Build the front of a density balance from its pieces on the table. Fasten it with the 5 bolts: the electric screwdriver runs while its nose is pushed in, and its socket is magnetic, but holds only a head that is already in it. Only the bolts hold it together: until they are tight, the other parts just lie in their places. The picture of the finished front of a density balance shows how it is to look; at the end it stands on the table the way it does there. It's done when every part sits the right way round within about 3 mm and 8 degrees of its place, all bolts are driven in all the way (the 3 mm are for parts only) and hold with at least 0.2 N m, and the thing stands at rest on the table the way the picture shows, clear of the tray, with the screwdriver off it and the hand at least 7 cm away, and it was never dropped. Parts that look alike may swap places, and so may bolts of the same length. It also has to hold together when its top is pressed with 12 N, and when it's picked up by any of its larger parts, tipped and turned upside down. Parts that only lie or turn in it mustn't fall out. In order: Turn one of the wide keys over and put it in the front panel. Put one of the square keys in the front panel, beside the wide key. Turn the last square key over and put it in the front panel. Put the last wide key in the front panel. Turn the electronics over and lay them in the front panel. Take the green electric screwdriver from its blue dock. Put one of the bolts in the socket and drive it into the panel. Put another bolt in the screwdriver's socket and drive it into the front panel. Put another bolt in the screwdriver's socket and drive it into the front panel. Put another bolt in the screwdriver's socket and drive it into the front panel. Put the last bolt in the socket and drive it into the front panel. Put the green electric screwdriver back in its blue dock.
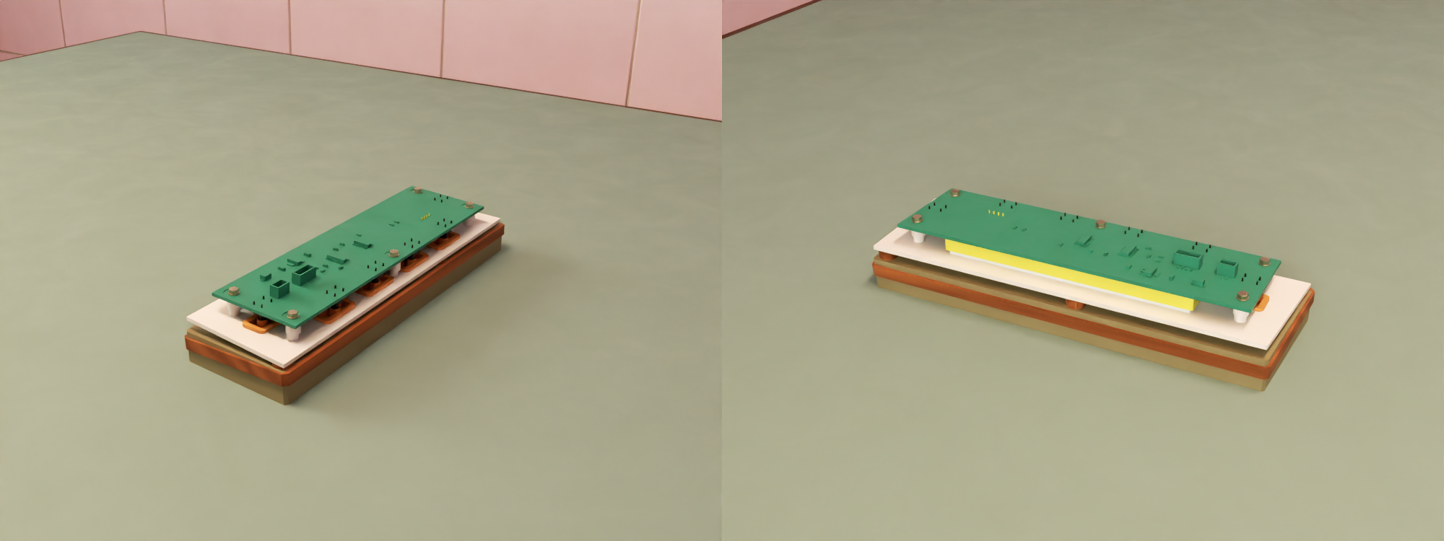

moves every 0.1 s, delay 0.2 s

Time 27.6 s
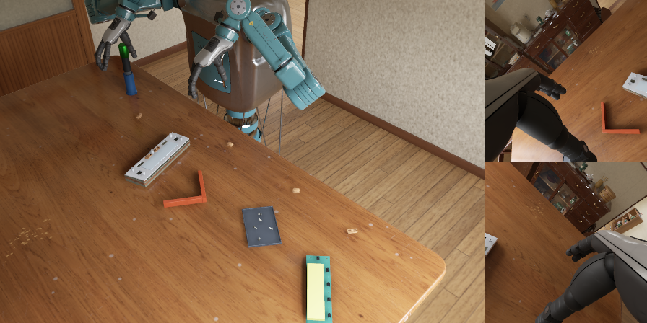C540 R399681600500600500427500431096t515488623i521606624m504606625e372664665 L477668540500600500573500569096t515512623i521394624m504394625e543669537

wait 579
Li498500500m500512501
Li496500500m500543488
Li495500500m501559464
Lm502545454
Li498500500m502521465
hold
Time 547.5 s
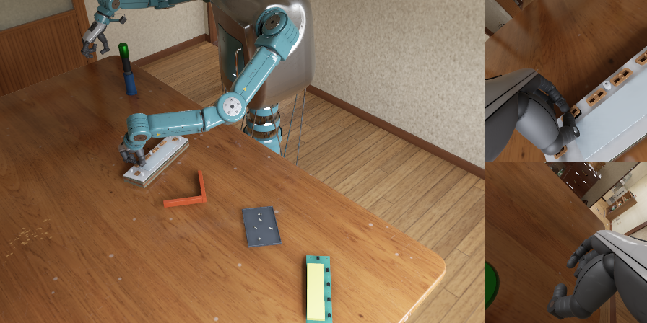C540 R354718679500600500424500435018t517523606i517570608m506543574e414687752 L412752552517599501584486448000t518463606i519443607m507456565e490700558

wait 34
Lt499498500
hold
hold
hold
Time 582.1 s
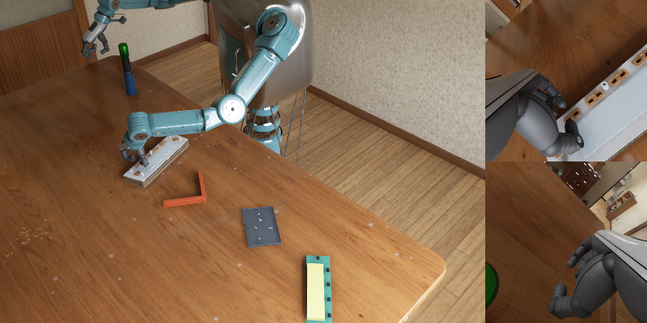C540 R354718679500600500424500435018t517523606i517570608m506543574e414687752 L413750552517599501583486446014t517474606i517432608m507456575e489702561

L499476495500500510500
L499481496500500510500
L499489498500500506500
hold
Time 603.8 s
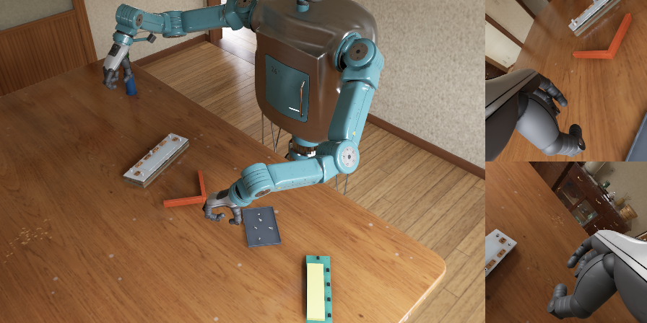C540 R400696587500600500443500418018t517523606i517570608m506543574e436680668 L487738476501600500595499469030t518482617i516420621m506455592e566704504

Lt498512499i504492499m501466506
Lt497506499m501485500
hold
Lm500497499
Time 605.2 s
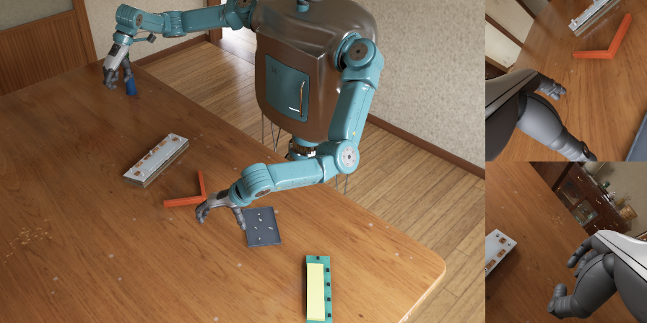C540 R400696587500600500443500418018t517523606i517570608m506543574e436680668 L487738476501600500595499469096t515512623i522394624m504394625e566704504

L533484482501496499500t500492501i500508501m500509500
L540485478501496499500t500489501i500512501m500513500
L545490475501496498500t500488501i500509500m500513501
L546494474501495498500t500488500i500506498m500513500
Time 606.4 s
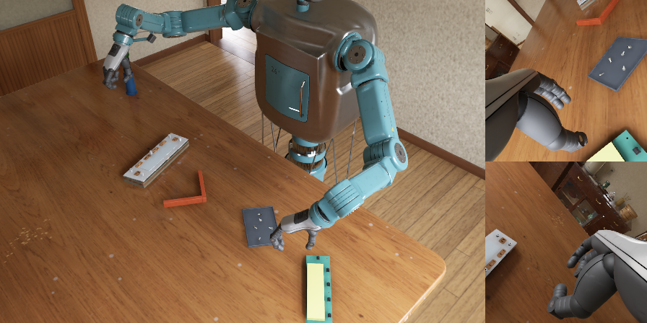C540 R400696587500600500443500418018t517523606i517570608m506543574e436680668 L537733449505600503599495487046t516480624i521421626m504419625e596699498

L518507490
hold
L500500500500500499500
Li500499500
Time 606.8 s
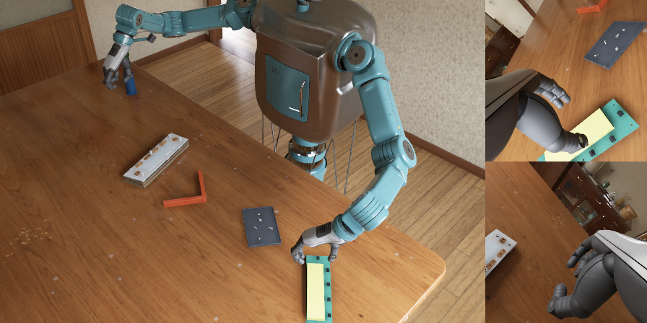C540 R400696587500600500443500418018t517523606i517570608m506543574e436680668 L548736443506600503599495490057t515488624i521416626m504415625e601698497

hold
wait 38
L500501500t500498500i500501500m500501500
L500509500t500494500i500505500m500505500
L501521501
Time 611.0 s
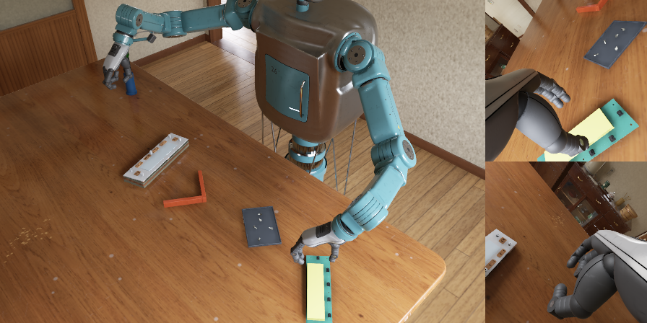C540 R400696587500600500443500418018t517523606i517570608m506543574e436680668 L548736443507600503599494490062t515491624i521415626m504415625e601697497

L501528501t500495500i500505500m500505500
L501527501t500494500i500503500m500502500
L501523501t501483498i500511499m500505499
L501517501t502472494i500518497m500509498
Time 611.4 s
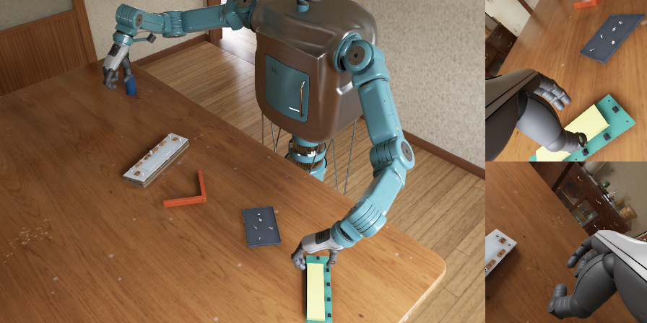C540 R400696587500600500443500418018t517523606i517570608m506543574e436680668 L548743444507600503599494490051t515486624i521420626m504420625e601700498

L500512500t500504500i500499500m500501500
L500509499m500497501
L500506499t498519503i500488501
L500506500t499512501i500495500
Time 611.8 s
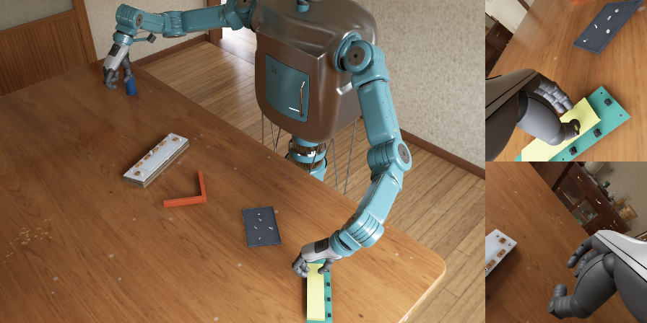C540 R400696587500600500443500418018t517523606i517570608m506543574e436680668 L548751444507600503599494490022t517466621i521433624m504426624e600702500

L500504500t499507501i500499500
L500502500t500502500
Lt500499500
Lt500497500
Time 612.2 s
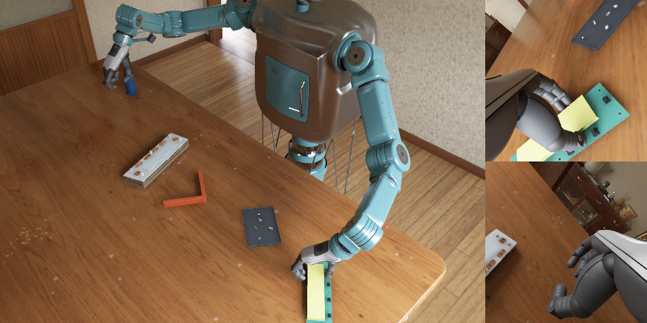C540 R400697587500600500443500418018t517523606i517570608m506543574e436680668 L548753444507600503599493490050t515486624i521421625m504422625e599702500

hold
Lt500498500
hold
Lt501498500
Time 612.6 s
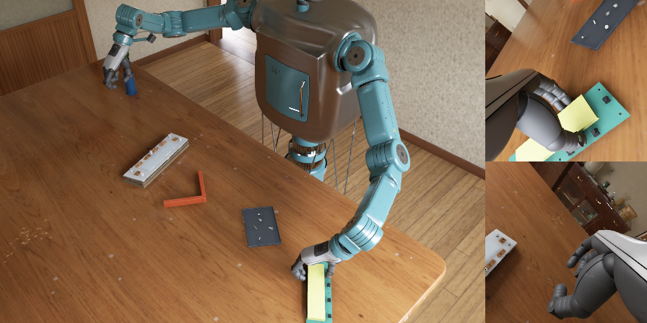C540 R400696587500600500443500418018t517523606i517570608m506543574e436680668 L548754444507600503599494490049t515486624i521422625m504422625e599702500

hold
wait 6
Lt500500501
Lt500500501
Lt501500500
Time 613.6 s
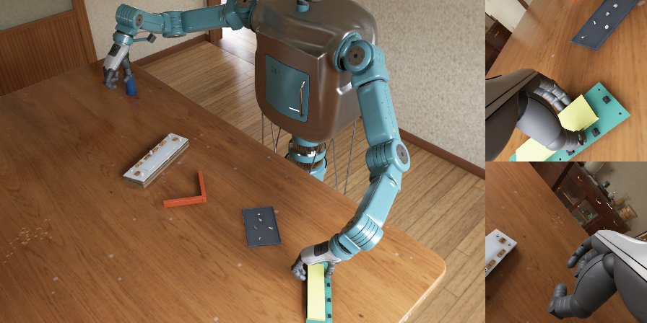C540 R400696587500600500443500418018t517523606i517570608m506543574e436680668 L548754444507600503599494490047t515484624i521422625m504422625e599702500

Lt500500499
hold
hold
hold
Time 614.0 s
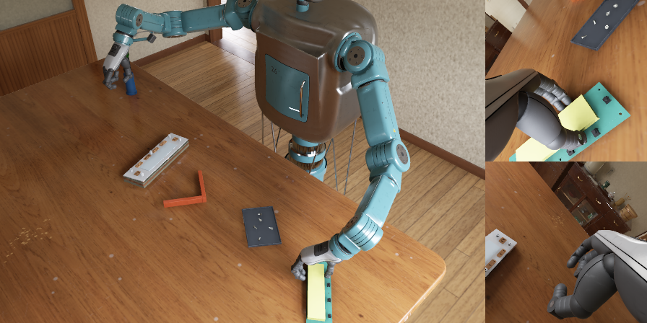C540 R400696587500600500443500418018t517523606i517570608m506543574e436680668 L548754444507600503599494490048t515485625i521422625m504422625e599702500

hold
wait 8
Lt500500501
hold
hold
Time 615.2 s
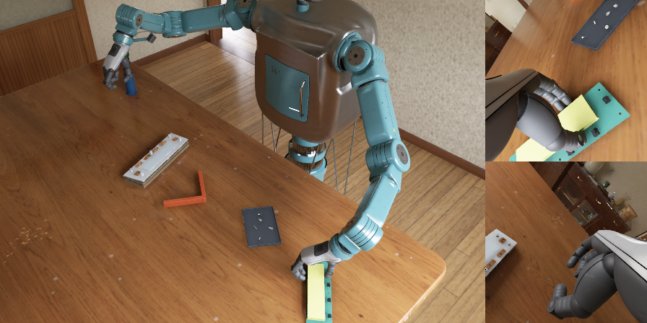C540 R400696587500600500443500418018t517523606i517570608m506543574e436680668 L548754444507600503599494490048t515485624i521422625m504422625e599702500

hold
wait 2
Lt500499499
hold
hold
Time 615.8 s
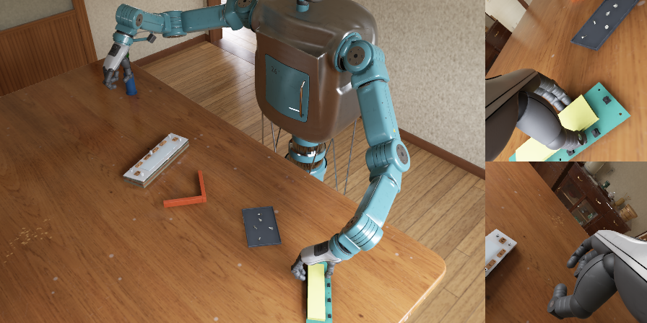C540 R400696587500600500443500418018t517523606i517570608m506543574e436680668 L548754444507600503599494490048t515485625i521422625m504422625e599702500

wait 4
Lt500499500i500502500m500502500
Lt500495500i500505500m500505500
hold
Lt500500501i500505500m500505500
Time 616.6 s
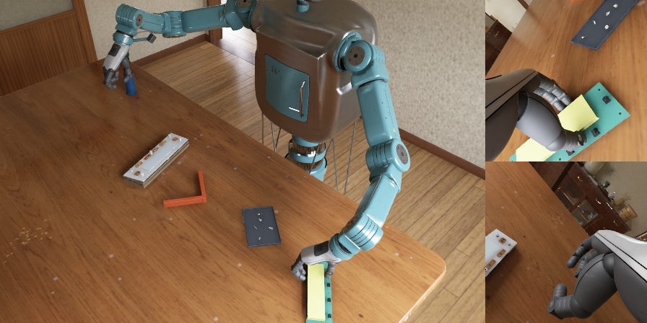C540 R400696587500600500443500418018t517523606i517570608m506543574e436680668 L548754444507600503599494490047t515484624i521422625m504422625e599702500

Li500501500m499500500
Lt501489498i500506499m500502499
Lt502476494i500512497m500506498
Lt503465490i499519495m501510497
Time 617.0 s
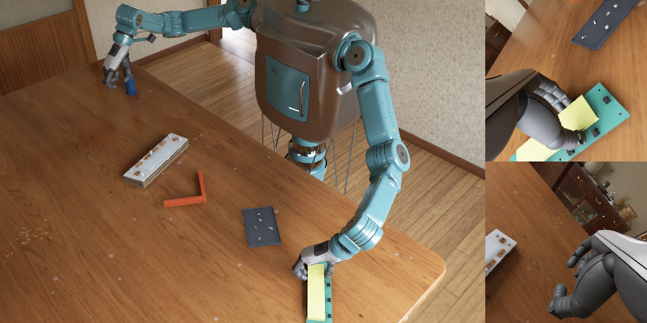C540 R400696587500600500443500418018t517523606i517570608m506543574e436680668 L548753444507600503599494490043t515484625i521427625m504426625e599702500

L500501500t502469491i499519495m500510497
Lt502469490i499521494m500512497
Lt502469490
hold
Lt503468490
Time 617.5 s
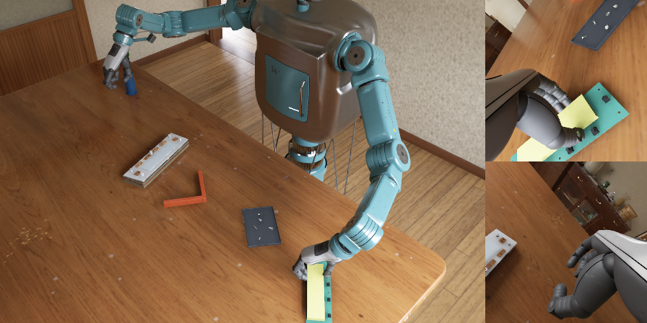C540 R400696587500600500443500418018t517523606i517570608m506543574e436680668 L548753444507600503599494490036t515479624i521428625m504427625e599702500

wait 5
L500501500
L500499500
L500498500
L500496500
L500495500t502468490
L500494500
L500491500
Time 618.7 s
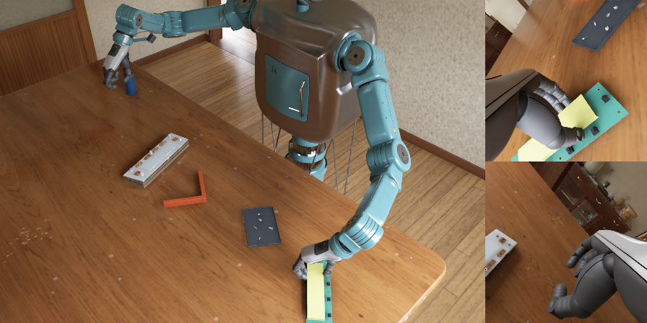C540 R400696587500600500443500418018t517523606i517570608m506543574e436680668 L548752444507600503599494490036t515479624i521428625m504428625e599702500

L500490500
L500491500
L500492500
L500494500
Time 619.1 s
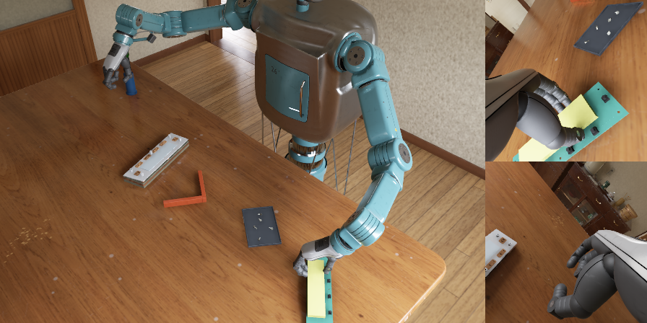C540 R400696587500600500443500418018t517523606i517570608m506543574e436680668 L548749444507600503599494490036t515479624i521428625m504428625e600701499

hold
hold
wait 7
L499502500
L499505501
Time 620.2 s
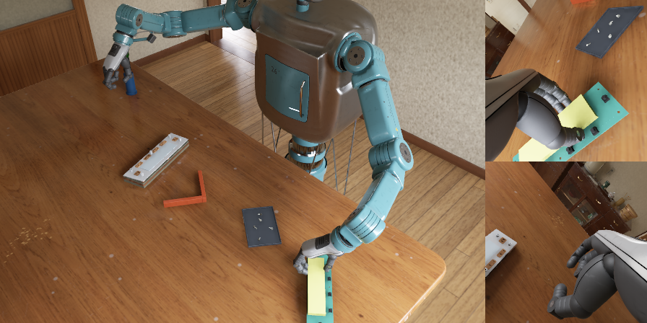C540 R400696587500600500443500418018t517523606i517570608m506543574e436680668 L548747444507600503599494490036t515479624i521428625m504428625e601701499

L500506500
L500505500
L500505500
L500506500
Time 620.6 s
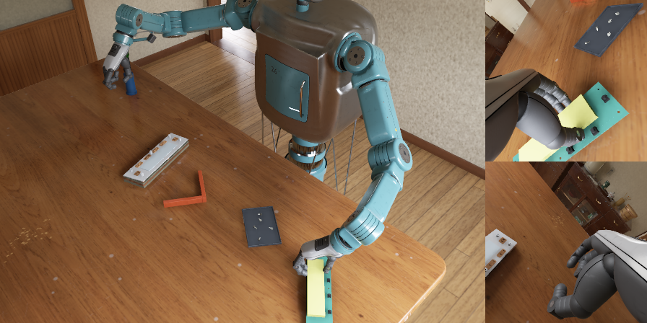C540 R400696587500600500443500418018t517523606i517570608m506543574e436680668 L548749444507600504599494490036t515479624i521428625m504428625e600701499

L500506499
L500505500
L500505500
hold
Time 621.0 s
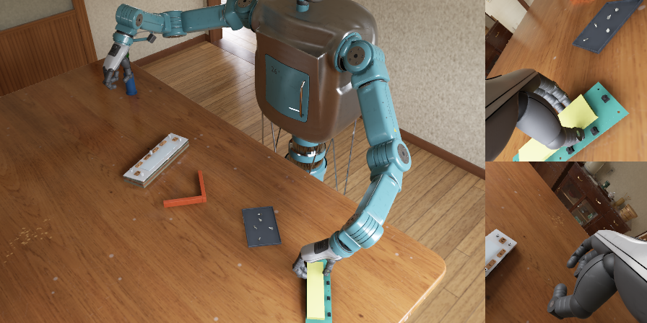C540 R400696587500600500443500418018t517523606i517570608m506543574e436680668 L548752444507600503599494490036t515479624i521428625m504428625e600702500

L499501500
hold
hold
hold
hold
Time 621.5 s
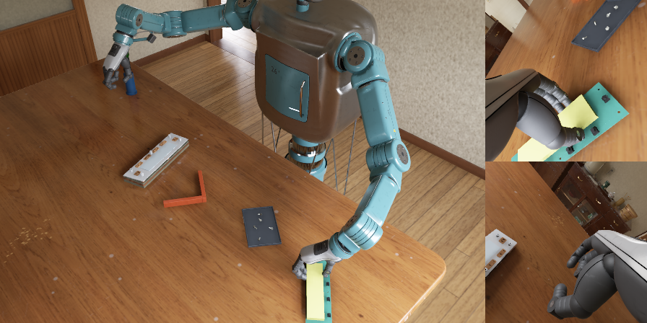C540 R400696587500600500443500418018t517523606i517570608m506543574e436680668 L548753444507600503599494490036t515479624i521428625m504428625e599702500

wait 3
Lt501482496i500512498m500507499
Lt500498500i500501500m500501500
Lt500501500i500499500m500499500
Lt500501500i500499500m500498500
Lt500501500i500498500m500497500
Lt500502500i500498500m500497500
Lt500508500i500492500m500493500
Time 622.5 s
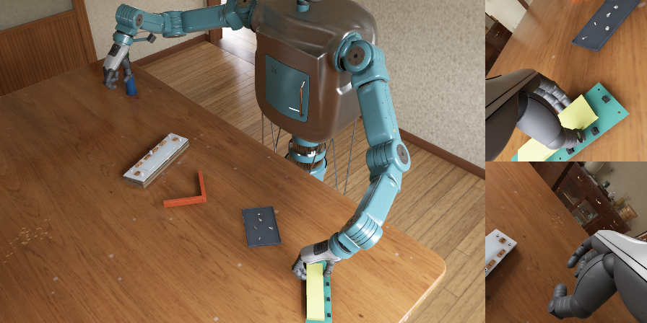C540 R400696587500600500443500418018t517523606i517570608m506543574e436680668 L548753444507600503599494490040t515482624i521426625m503426625e599702500

Lt500506500m500495500
Li500496500
Lm501499500
hold
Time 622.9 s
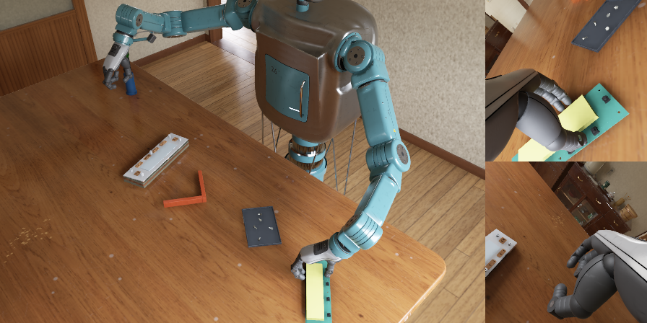C540 R400696587500600500443500418018t517523606i517570608m506543574e436680668 L548753444507600503599494490052t515487625i521420626m503420625e599702500

Lt500499500
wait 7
L500499500
L500496500
L500493500
L500490500
L500489500
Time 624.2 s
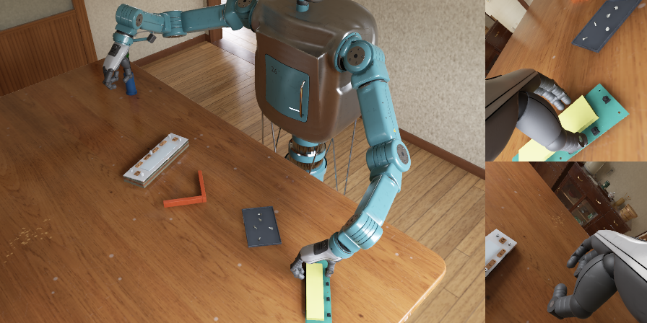C540 R400697587500600500443500418018t517523606i517570608m506543574e436680668 L548752444507600503599494490053t515487625i521419626m504419626e599702500

L501488500
L501488500
L501489500
L500489500
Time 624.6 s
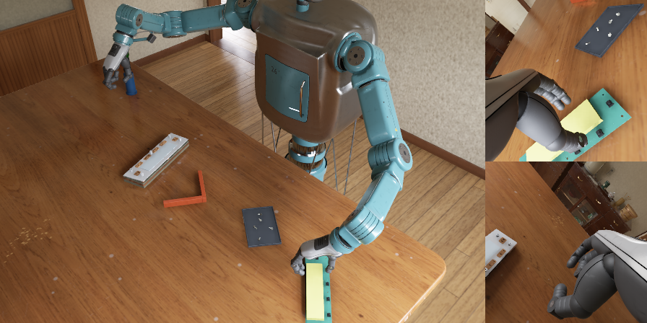C540 R400697587500600500443500418018t517523606i517570608m506543574e436680668 L548748444507600503599494490053t515487625i521419626m504419626e600701499

L500490500
L500493499
hold
hold
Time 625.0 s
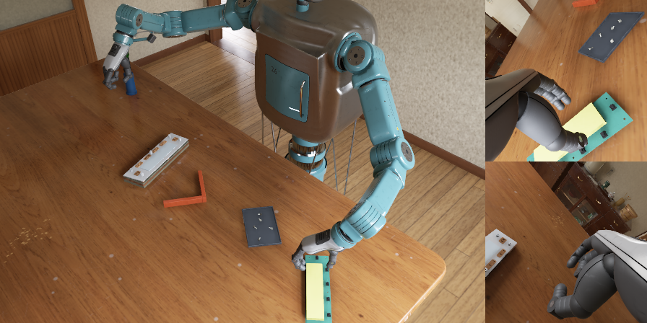C540 R400697587500600500443500418018t517523606i517570608m506543574e436680668 L548743444507600503599494490053t515487625i521419626m504419626e601700499

hold
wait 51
L500503500t500499500i500501500m500501500
L499512500500499500500t501491499i500506499m500503499
L498519501t501481497i500512498m500507498
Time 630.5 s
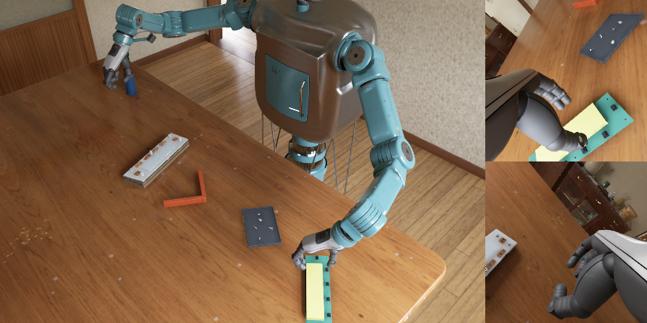C540 R400696587500600500443500418018t517523606i517570608m506543574e436680668 L548742444507600503599494490053t515487625i521419626m504419626e601699498

L498519500t502474495i500516497m500509498
L499516500t499506501i500497501m500499501
L500512499499499500500t499514502
L500509500
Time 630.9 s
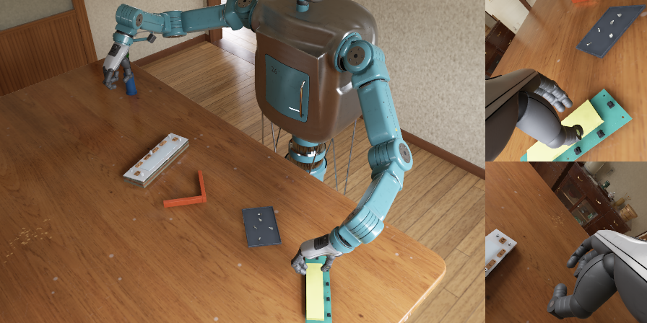C540 R400697587500600500443500418018t517523606i517570608m506543574e436680668 L548748444507600504599494491034t516475623i521428624m504424624e600701499

L500506500
L500504500
L501503500
L500502500
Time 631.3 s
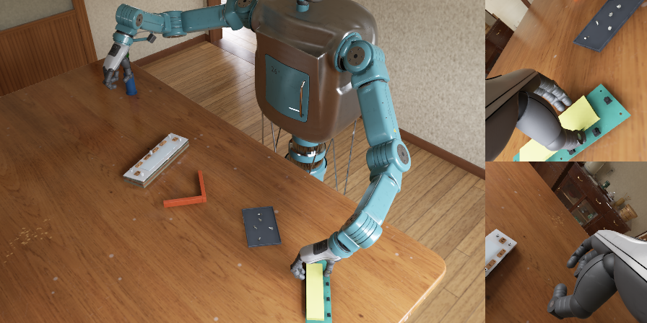C540 R400696587500600500443500418018t517523606i517570608m506543574e436680668 L548753444507600503599494492047t515484624i521422626m504422625e599703500

L500501500
hold
hold
hold
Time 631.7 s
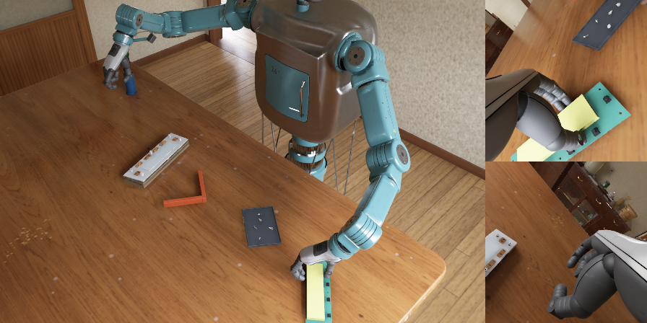C540 R400696587500600500443500418018t517523606i517570608m506543574e436680668 L548754444507600503599493492048t515485624i521422626m504422626e599703500

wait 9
Lt500501501
hold
hold
hold
hold
Lt500500499
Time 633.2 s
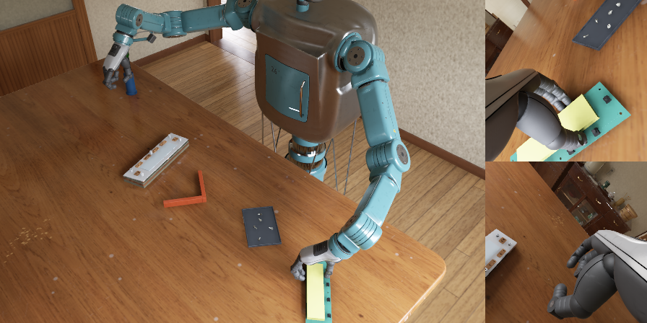C540 R400696587500600500443500418018t517523606i517570608m506543574e436680668 L548754444507600503599493492048t515485625i521422626m504422626e599703500

hold
hold
hold
Lt500499500
hold
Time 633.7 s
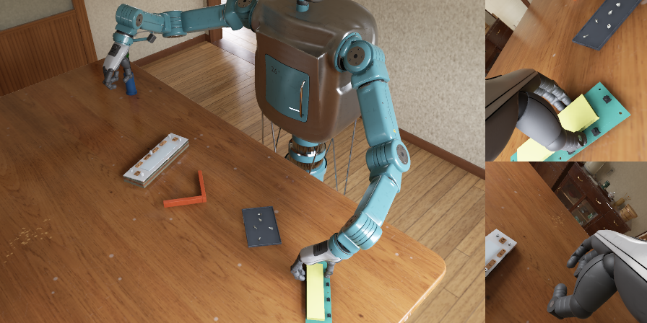C540 R400696587500600500443500418018t517523606i517570608m506543574e436680668 L548754444507600503599493492049t515486624i521422626m504422626e599703500

hold
hold
hold
Lt500499500
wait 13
Li500501500m500501500
Lt500495500i500505500m500505500
hold
Li500506500m500505500
Lt499500500i500501500m500501500
Lt501487498i500509498m500504499
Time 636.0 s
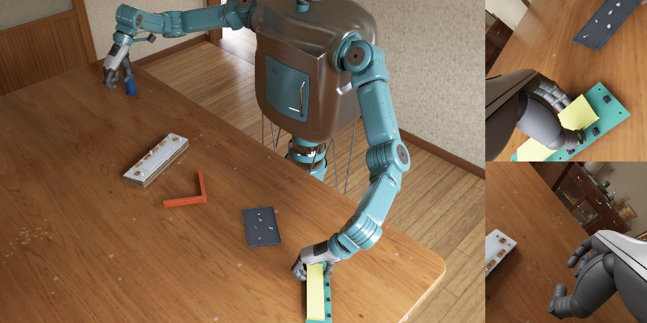C540 R400696587500600500443500418018t517523606i517570608m506543574e436680668 L548753444507600503599493492042t515483624i521426626m504425626e599703500

Lt501489499i500507499m500503499
Lt501488498i500507499m500504499
Lt501488498i500507499m500505499
Lt501487498i500509498
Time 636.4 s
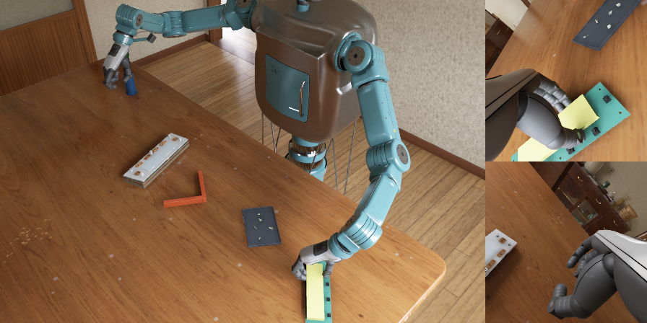C540 R400696587500600500443500418018t517523606i517570608m506543574e436680668 L548753444507600503599493492039t515481624i521428625m504427625e599703500

Lt501486498i500510498m500505499
Lt501484497m500506499
Lt501483497i499511498
Lt501482496i499512497
Lt501481496m500506498
L500500500t501480495i500513497
L500498500t502479495m500507498
L500497500t502478495i500514497
L500496500t502477494i499515496
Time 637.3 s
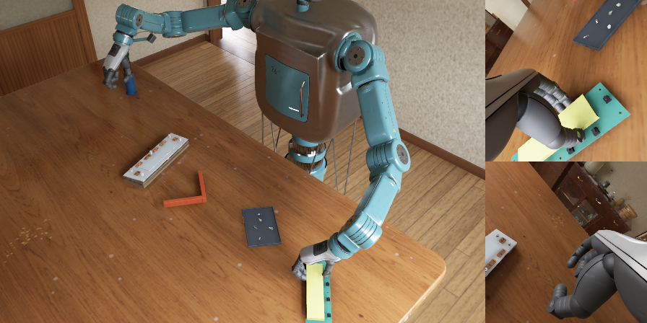C540 R400697587500600500443500418018t517523606i517570608m506543574e436680668 L548753444507600503599493492037t515480624i521429625m504428625e599703500

L500494500t502476494m500508498
L500492500t502475494i499516496
L500490500t502474493i500517495m500509497
L500490500t502473493i500518495
